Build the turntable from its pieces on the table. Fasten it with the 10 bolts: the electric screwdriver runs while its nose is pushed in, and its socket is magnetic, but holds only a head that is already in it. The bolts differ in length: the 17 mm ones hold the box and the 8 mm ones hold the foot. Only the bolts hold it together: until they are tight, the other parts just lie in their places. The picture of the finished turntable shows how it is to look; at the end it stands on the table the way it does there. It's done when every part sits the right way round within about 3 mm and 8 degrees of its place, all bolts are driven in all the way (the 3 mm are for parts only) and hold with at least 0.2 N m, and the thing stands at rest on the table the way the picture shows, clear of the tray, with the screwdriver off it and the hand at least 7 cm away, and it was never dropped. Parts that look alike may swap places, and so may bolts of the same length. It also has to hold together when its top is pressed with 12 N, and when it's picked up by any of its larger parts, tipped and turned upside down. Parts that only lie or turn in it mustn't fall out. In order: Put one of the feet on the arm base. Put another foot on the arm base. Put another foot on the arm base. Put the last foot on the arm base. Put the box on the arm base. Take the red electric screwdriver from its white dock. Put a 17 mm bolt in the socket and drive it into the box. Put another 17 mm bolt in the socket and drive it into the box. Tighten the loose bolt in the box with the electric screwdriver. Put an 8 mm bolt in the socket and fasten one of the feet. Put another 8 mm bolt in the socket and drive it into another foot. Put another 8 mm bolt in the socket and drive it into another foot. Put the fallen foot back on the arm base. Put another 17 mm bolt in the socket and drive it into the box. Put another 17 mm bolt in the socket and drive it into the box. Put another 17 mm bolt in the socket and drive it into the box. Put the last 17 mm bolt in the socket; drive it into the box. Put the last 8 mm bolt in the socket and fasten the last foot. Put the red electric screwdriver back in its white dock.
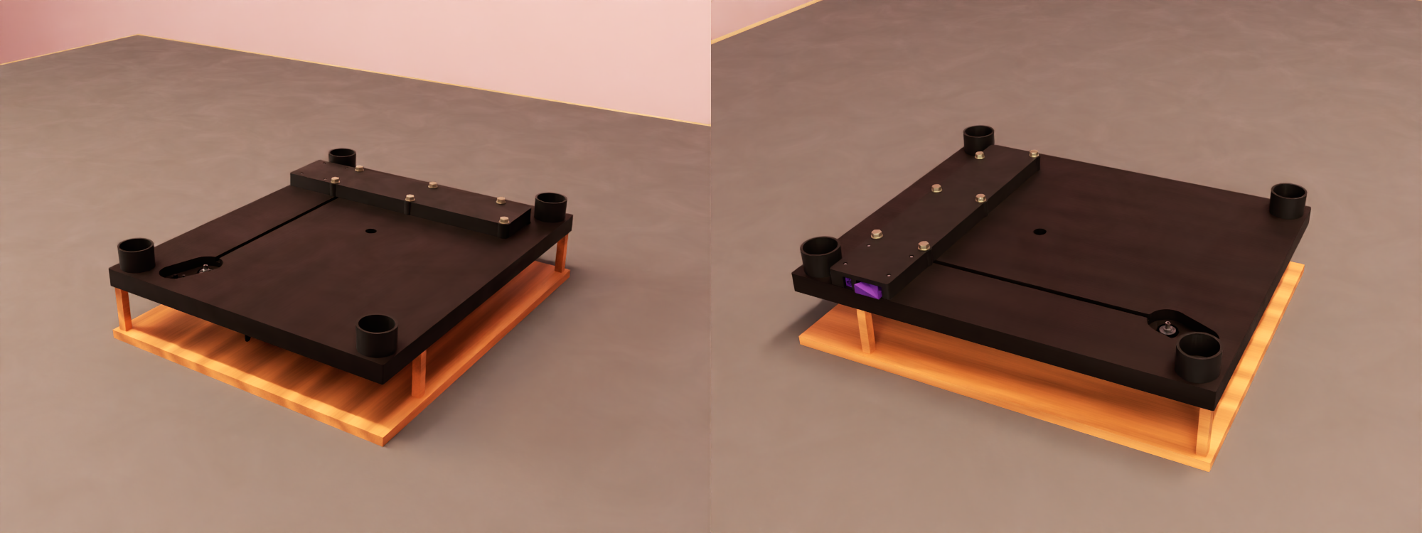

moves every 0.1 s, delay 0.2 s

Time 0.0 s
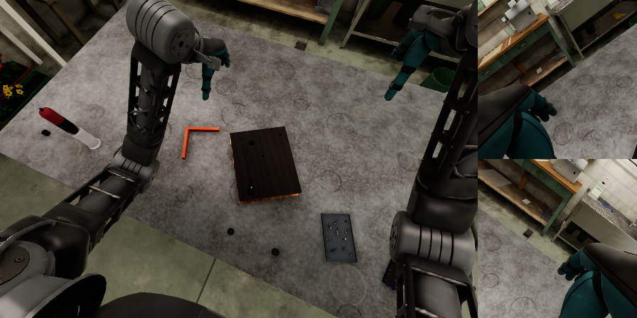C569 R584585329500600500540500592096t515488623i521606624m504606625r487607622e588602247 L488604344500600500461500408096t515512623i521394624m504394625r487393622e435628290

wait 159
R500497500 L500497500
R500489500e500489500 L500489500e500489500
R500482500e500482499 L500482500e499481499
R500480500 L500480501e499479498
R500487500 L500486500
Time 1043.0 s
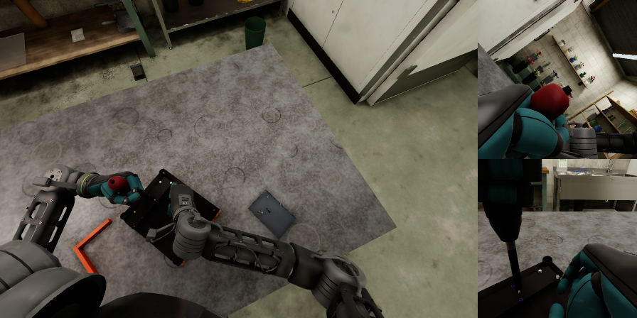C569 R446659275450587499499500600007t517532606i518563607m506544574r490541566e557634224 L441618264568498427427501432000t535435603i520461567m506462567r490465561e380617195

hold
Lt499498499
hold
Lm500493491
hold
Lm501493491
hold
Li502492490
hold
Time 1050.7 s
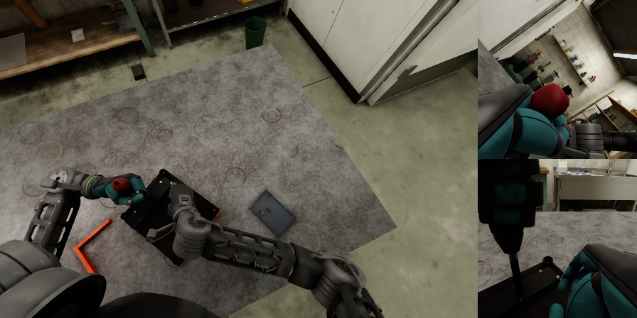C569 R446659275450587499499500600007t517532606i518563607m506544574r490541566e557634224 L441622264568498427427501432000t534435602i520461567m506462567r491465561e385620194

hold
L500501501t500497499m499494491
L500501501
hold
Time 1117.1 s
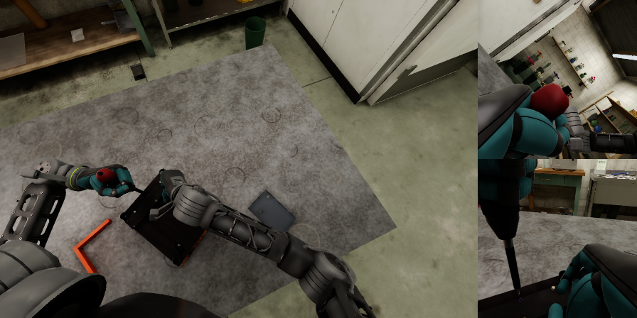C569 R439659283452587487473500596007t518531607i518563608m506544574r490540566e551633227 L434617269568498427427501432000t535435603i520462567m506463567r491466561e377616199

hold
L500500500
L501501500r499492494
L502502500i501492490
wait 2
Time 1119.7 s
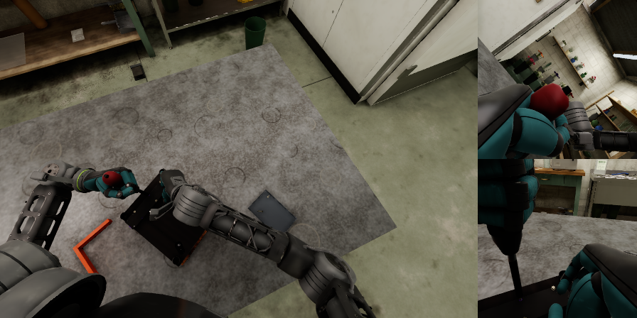C569 R439659283452587487473500596007t518531607i518563608m506544574r490540566e551633227 L434622269568498427427501432000t535435603i520462567m505463567r491466561e378617199

L500501500
hold
L501500500i502492489
hold
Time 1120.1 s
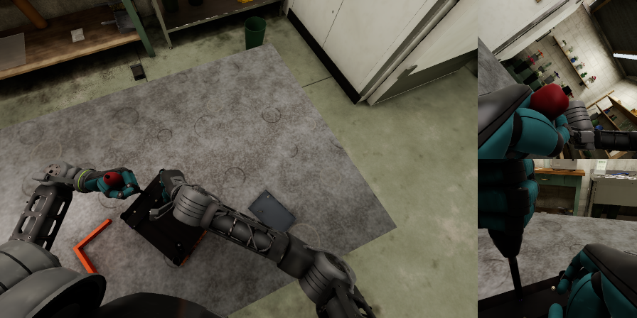C569 R439659283452587487473500596007t518531607i518563608m506544574r490540566e551633227 L434623269568498427427501432000t535435603i520462567m505463567r491466561e378618199

L500500500
Lm499493491r499492494
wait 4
Lm500493491
hold
L500500500500500500500i501492490
Lm501493491
L500502500499500499500
L499503500
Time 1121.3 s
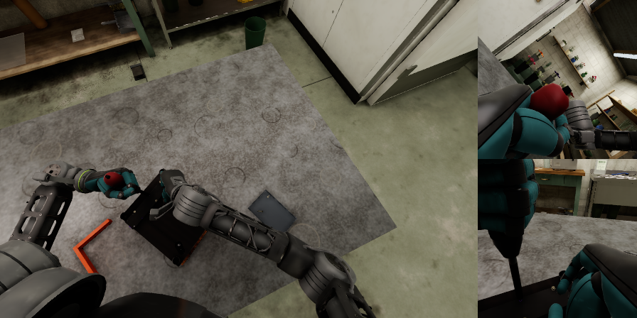C569 R439659283452587487473500596007t518531607i518563608m506544574r490540566e551633227 L434623269568499427427501432000t535435603i520462567m505463567r490466561e378618199

L500504500
L500503500499500499500
L500503500498500499500
hold
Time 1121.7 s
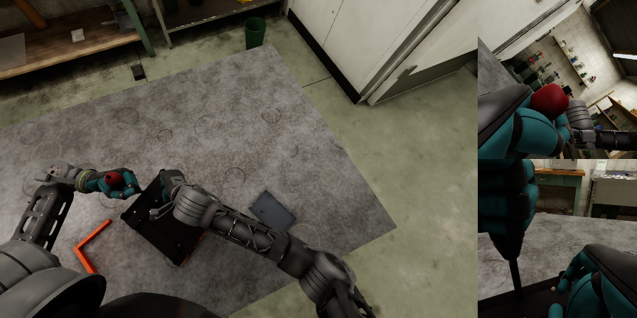C569 R439659283452587487473500596007t518531607i518563608m506544574r490540566e551633227 L434624269568498427427501432000t535435603i520462567m506463567r490466561e379618199

L501503499
hold
L500503499
Li500492489m499493492
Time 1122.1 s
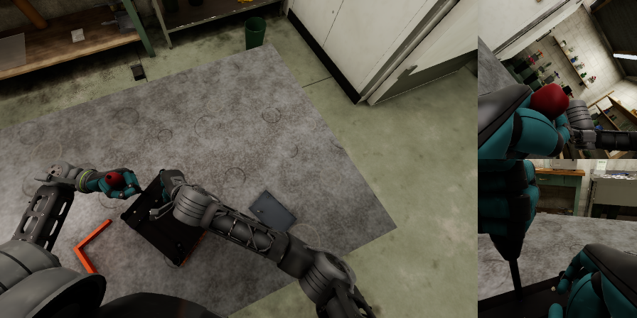C569 R439659283452587487473500596007t518531607i518563608m506544574r490540566e551633227 L434624269568498427427501432000t535435603i520462567m506463567r491466561e379618199

L500503500
hold
Lm500493491
L500503499i501492489
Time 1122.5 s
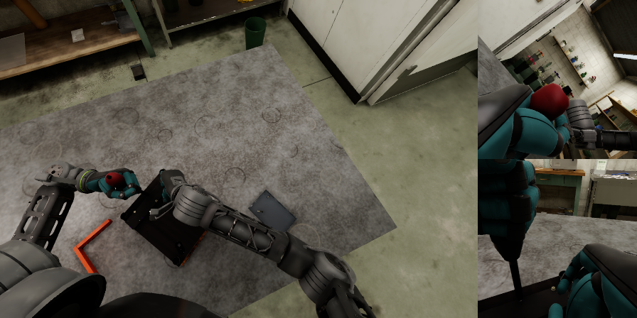C569 R439659283452587487473500596007t518531607i518563608m506544574r490540566e551633227 L434624269568498427427501432000t535435603i520462568m505462567r490465561e379618199

hold
hold
L500503500
hold
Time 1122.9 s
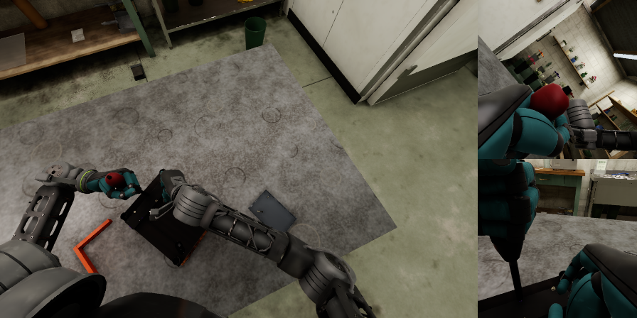C569 R439659283452587487473500596007t518531607i518563608m506544574r490540566e551633227 L434624269568498427427501432000t535435603i520462567m505462567r490465561e379618199

hold
hold
L499503499
hold
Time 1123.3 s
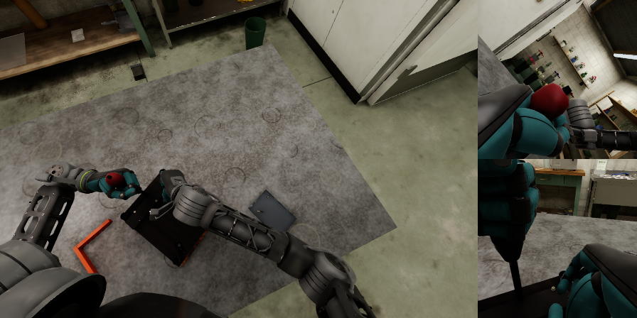C569 R439659283452587487473500596007t518531607i518563608m506544574r490540566e551633227 L434624269568498427427501432000t535435603i520462567m505462567r490465561e379618199

hold
Li502492489
hold
L500503499
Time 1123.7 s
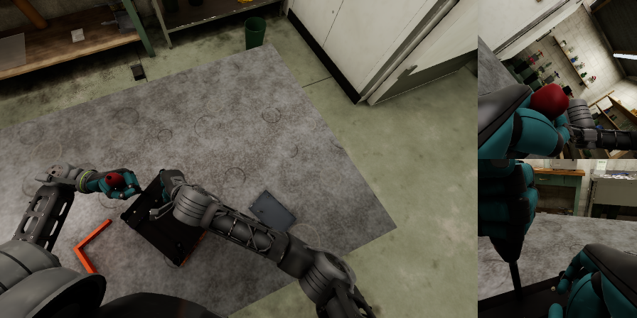C569 R439659283452587487473500596007t518531607i518563608m506544574r490540566e551633227 L434624269568498427427501432000t535435603i520462567m505462567r490465561e379618199

Lm501494490
hold
L500503500i501492489r500492493
L500504499
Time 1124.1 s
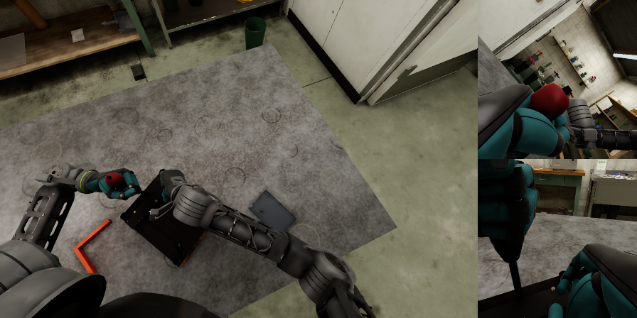C569 R439659283452587487473500596007t518531607i518563608m506544574r490540566e551633227 L434625269568498427427501432000t535435603i520462567m506463567r490465561e379618199

hold
Lm500493491r499492493
hold
L500503499
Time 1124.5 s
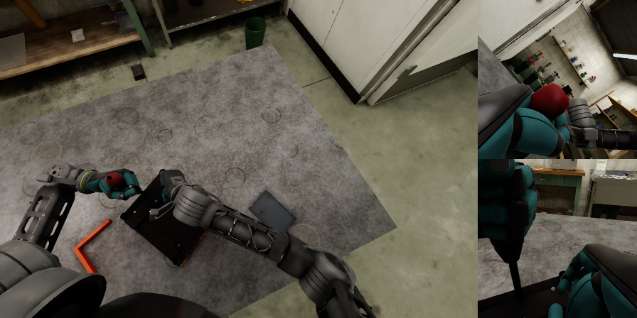C569 R439659283452587487473500596007t518531607i518563608m506544574r490540566e551633227 L434625269568498427427501432000t535435603i520462567m506463567r491466561e379618199

hold
Lm499493491
hold
L500503499i500492489
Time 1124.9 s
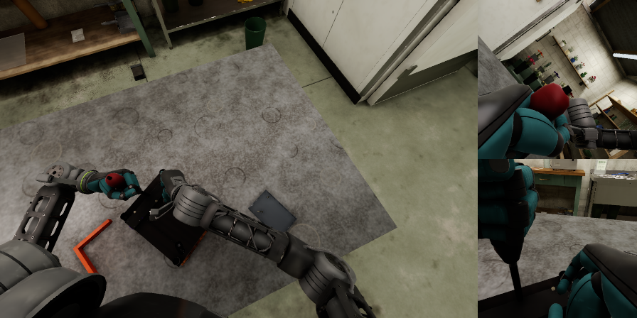C569 R439659283452587487473500596007t518531607i518563608m506544574r490540566e551633227 L434625269568498427427501432000t535435603i520462567m506463567r491466561e379618199

hold
hold
L501503500
Lm500493491r499492494
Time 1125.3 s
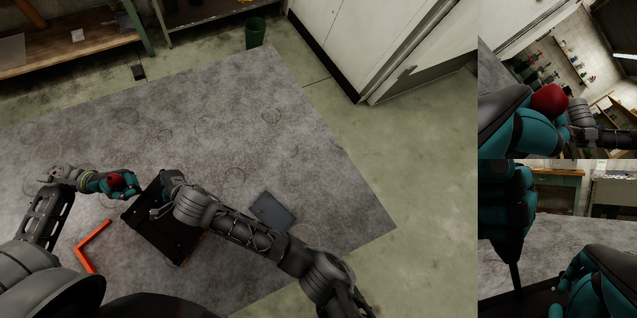C569 R439659283452587487473500596007t518531607i518563608m506544574r490540566e551633227 L434625268568498427427501432000t535435603i520462567m505463567r491466561e379618199

hold
hold
hold
Li501492490
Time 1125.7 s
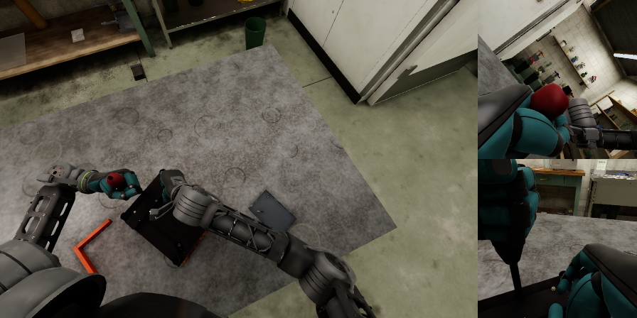C569 R439659283452587487473500596007t518531607i518563608m506544574r490540566e551633227 L434625269568498427427501432000t535435603i520462567m505463567r490466561e379618199

L500503500
hold
hold
hold
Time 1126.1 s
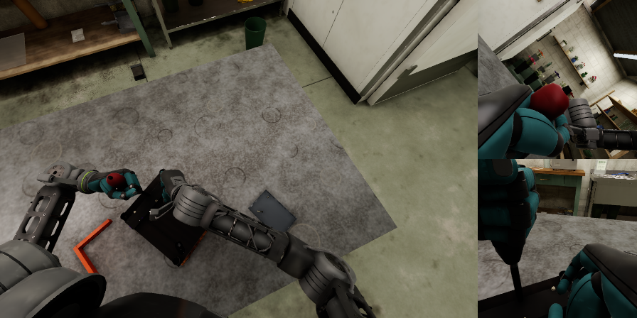C569 R439659283452587487473500596007t518531607i518563608m506544574r490540566e551633227 L434625269568498427427501432000t535435603i520462567m505463567r490466561e379618199

L500503499
hold
Li502492489m501493491
hold
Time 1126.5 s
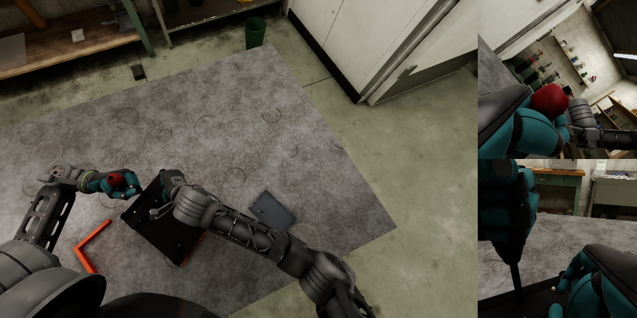C569 R439659283452587487473500596007t518531607i518563608m506544574r490540566e551633227 L434625269568498427427501432000t535435603i520462567m505463567r490466561e379618199

hold
hold
hold
L501503499i501492489m500493491
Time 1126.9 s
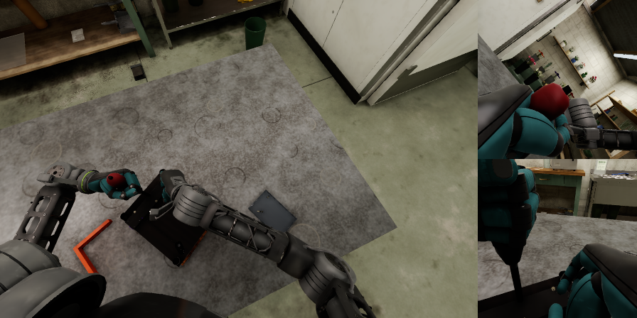C569 R439659283452587487473500596007t518531607i518563608m506544574r490540566e551633227 L434625269569498427427501431000t535435603i521461568m506462568r490465562e379618199

Lr499492493
L501503500
L500503500m499493491
hold
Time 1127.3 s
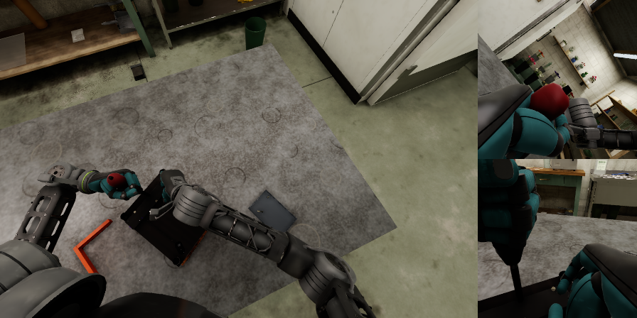C569 R439659283452587487473500596007t518531607i518563608m506544574r490540566e551633227 L434626269568498427427501432000t535435603i520462568m506462567r490466561e379618199

Li500492489
hold
hold
hold
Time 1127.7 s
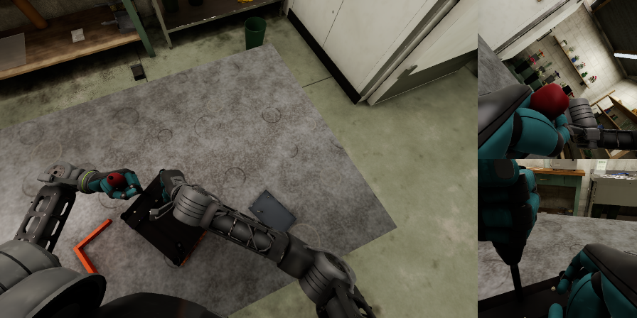C569 R439659283452587487473500596007t518531607i518563608m506544574r490540566e551633227 L434626269568498427427501432000t535435603i520462568m505463567r490466561e379618199

hold
hold
L499503499i501492489
Lm500493490
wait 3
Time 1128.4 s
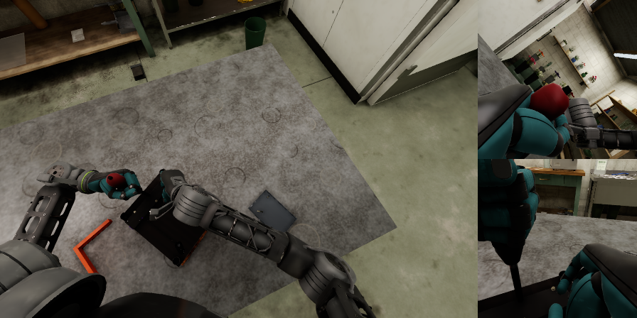C569 R439659283452587487473500596007t518531607i518563608m506544574r490540566e551633227 L434626269568498427427501432000t535435603i520462568m505463567r490466561e379618199

hold
hold
Lr500492493
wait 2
L500502500498499499500
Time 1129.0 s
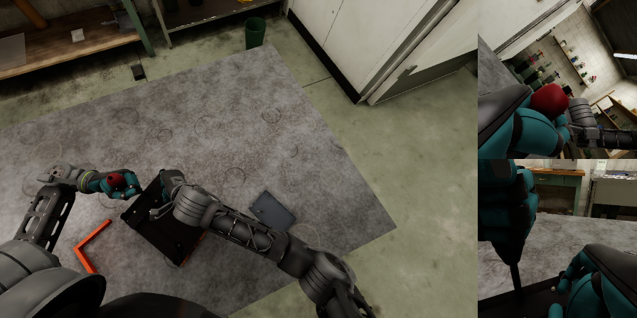C569 R439659283452587487473500596007t518531607i518563608m506544574r490540566e551633227 L434626269568498427427501432000t535435603i520462567m505463567r491466561e379618199

L501499500499497500500
L501495500500496500500r499492493
L501492501500497500500
L500491501500498500500
L500493501500499500500
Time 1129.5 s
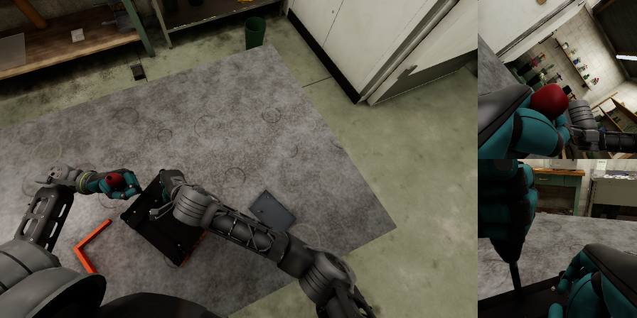C569 R439659283452587487473500596007t518531607i518563608m506544574r490540566e551633227 L435625269571499429429501429000t535435603i520462567m505463567r491466561e380618197

L500498500
Lm501493491
hold
hold
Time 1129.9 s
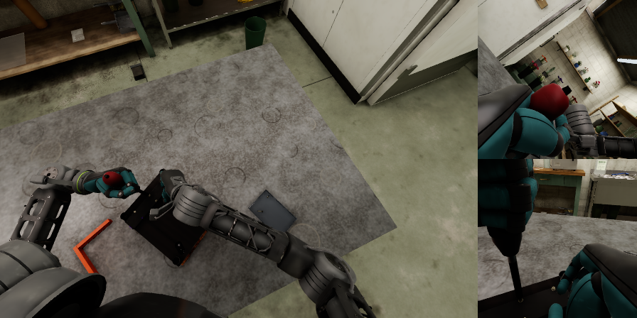C569 R439659283452587487473500596007t518531607i518563608m506544574r490540566e551633227 L435622269572498430430501428000t535435603i520462567m505463567r490466561e380618197

Li502492489
hold
hold
hold
Li501492489
Lm500493491
hold
hold
hold
hold
hold
Lm499493491
hold
hold
Li501492489
hold
Lm500493491
hold
hold
hold
Lm501493491
hold
hold
hold
hold
hold
Lm500493491
hold
Li500492489
hold
hold
Li501492489
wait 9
Li502492489
Lr500492494
hold
hold
Li501492489m499493491
Lr499492494
hold
Lm500493491
hold
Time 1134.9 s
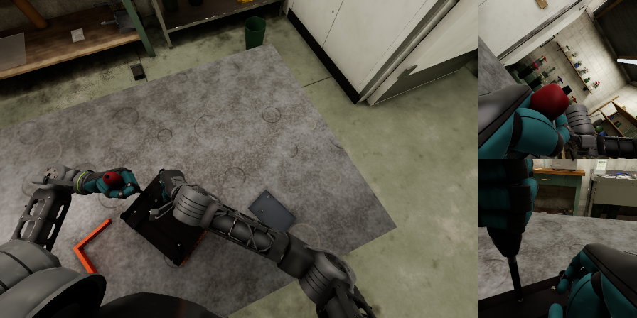C569 R439659283452587487473500596007t518531607i518563608m506544574r490540566e551633227 L435622269572498430430501428000t535436603i520462567m505463567r491466561e380618197

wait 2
Lr499492493
R501497501 L500496500
R504493501e506494507 L500491500i501492489
R507487502e512489513 L502482502
R511482503 L504470504
R511475503e510490511 L508463509501501499500m501493491
R507467502e508487515 L514464515502502497500
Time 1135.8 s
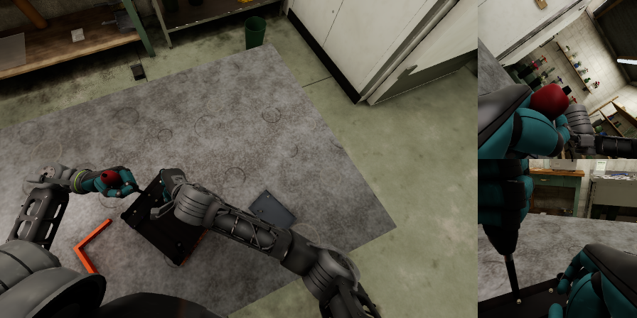C569 R441656284452587487474500596007t518531607i518563608m506544574r490540566e553631229 L435619269572498430430501428000t535436603i520462567m505463567r490466561e379617197

R504465503e507481521 L521470523502502496500
R503470504e507478523 L527477528502503495500
R501481502500500499500e506482518 L530486531502503494500
R500492501 L530493533502503494500m500493491
